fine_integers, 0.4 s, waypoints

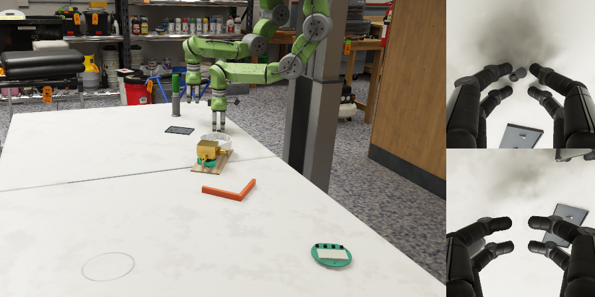R 407 -165 862, -1 0 -100, 35 93 0, 18, tips 18 -17 130, 18 17 130, -18 17 131, -18 -17 131. L 336 -26 775, 0 0 -100, 33 94 0, 22, tips 18 19 147, 18 -19 147, -18 -19 146, -18 19 146. Base. Camera 949 1574 1355, -35 -86 -37, -93 36 3
40693,-16473,86150,-5651,-30821,6,1818,1842,-1729,13048,1842,1689,13047,-1842,1696,13074,-1842,-1688,13090,33582,-2628,77477,-5292,-30948,-5,2169,1847,1885,14672,1842,-1884,14652,-1842,-1871,14647,-1842,1851,14649,0,0,0

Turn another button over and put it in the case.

40716,-16460,86150,-5652,-30821,2,1778,1842,-1726,13048,1842,1657,13038,-1842,1702,13067,-1842,-1660,13084,34176,-2866,77706,-5292,-30939,-12,2180,1846,1909,14681,1842,-1876,14652,-1842,-1889,14694,-1842,1884,14674,0,-17,-1
